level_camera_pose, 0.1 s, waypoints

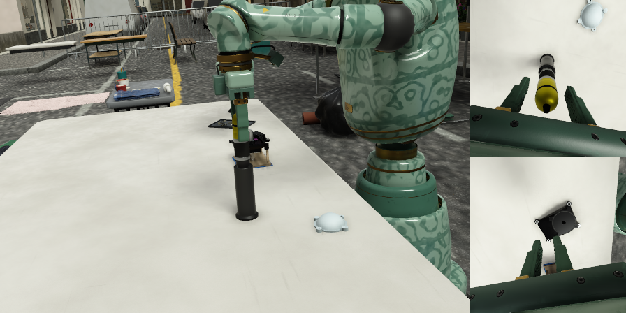R -15 292 1478, 0 100 -1, 99 0 17, 20. L -7 242 917, 0 100 0, 14 0 -99, 59. Base. Camera 428, -2 31 95, 100 8 0
R496573620500600499599500517020 L498561479500600500514500401059 B500500500

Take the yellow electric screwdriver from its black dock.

R496573620500600500598500518020 L498565479499600500514500401059 B500501500
